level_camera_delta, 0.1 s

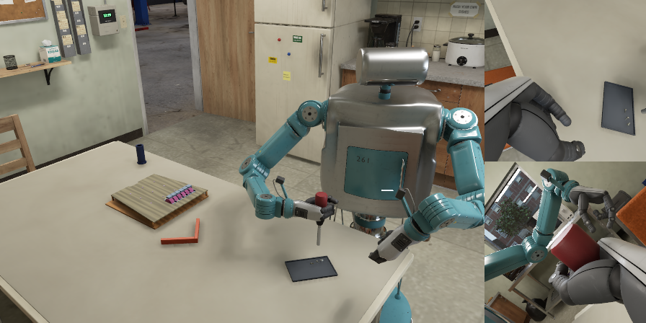R 277 690 1133, 89 0 46, 46 6 -88, 0, tips 35 65 102, 20 39 66, 5 39 65. L 355 721 934, -10 68 73, 66 -50 55, 14, tips 15 -26 124, 15 -68 125, 7 -44 74. Base. Camera 899, -1 43 90, 100 3 0

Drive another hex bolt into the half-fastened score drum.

R494526507499483500500t499501499i502509492m500508492 L500500500500500500499t500500500i500500500m500500500
